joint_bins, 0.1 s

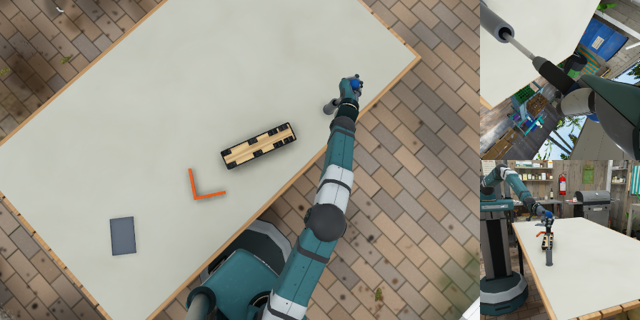R joints -24 63 66 -20 -92, 838 303 272, 94 -25 -25, 19 96 -22, 0, tips 36 63 102, 19 35 71, 5 37 68. Torso joints 710. Base. Camera 242 323 1386, 8 8 -99, 72 -70 1

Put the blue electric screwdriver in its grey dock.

128 133 126 125 128 0 128 128 128 128 128 128 128 128 128 128 128 128 128
